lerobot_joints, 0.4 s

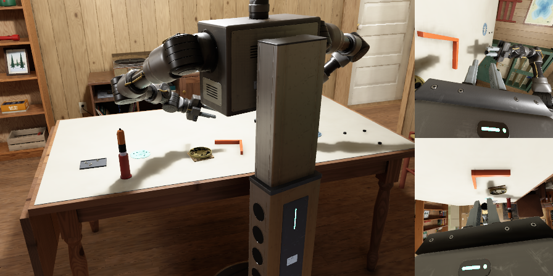R joints 59 72 -114 122 2 -3 38, 377 -254 889, 36 71 -60, -93 35 -14, 15. L joints 63 18 -93 77 -29 36 -54, 472 -74 935, -31 -89 -33, -22 -27 94, 26. Torso joints 815. Base. Camera -956 744 1509, 81 -44 -39, -49 -87 -3
{"right_j1.pos": 58.7, "right_j2.pos": 71.9, "right_j3.pos": -113.8, "right_j4.pos": 121.6, "right_j5.pos": 1.6, "right_j6.pos": -2.7, "right_j7.pos": 38.3, "right_grip.pos": 14, "left_j1.pos": 63.0, "left_j2.pos": 18.3, "left_j3.pos": -92.9, "left_j4.pos": 77.0, "left_j5.pos": -28.8, "left_j6.pos": 35.6, "left_j7.pos": -54.4, "left_grip.pos": 23, "t1.pos": 814.9, "forward.pos": 0.0, "left.pos": 0.0, "turn_left.pos": 0.0}

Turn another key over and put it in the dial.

{"right_j1.pos": 51.1, "right_j2.pos": 59.1, "right_j3.pos": -110.7, "right_j4.pos": 114.4, "right_j5.pos": 19.8, "right_j6.pos": 3.6, "right_j7.pos": 33.8, "right_grip.pos": 11, "left_j1.pos": 63.2, "left_j2.pos": 18.4, "left_j3.pos": -92.7, "left_j4.pos": 77.3, "left_j5.pos": -28.9, "left_j6.pos": 35.4, "left_j7.pos": -54.1, "left_grip.pos": 23, "t1.pos": 813.1, "forward.pos": 0.0, "left.pos": 0.0, "turn_left.pos": 0.0}
